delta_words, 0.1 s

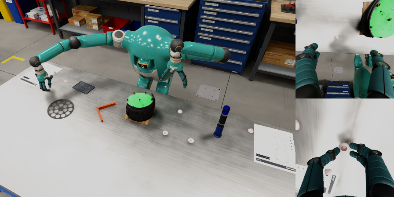R -746 971 1196, 1 100 6, -16 6 -99, 23, tips 0 -21 145, 12 20 146, -12 20 146. L 149 755 982, 0 100 0, -91 0 41, 126, tips 0 75 145, 12 -74 147, -12 -74 147. Base. Camera 1007, 0 67 74, 100 1 0

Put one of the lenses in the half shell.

R down 1t500500500i500500501m500500501 L right 0
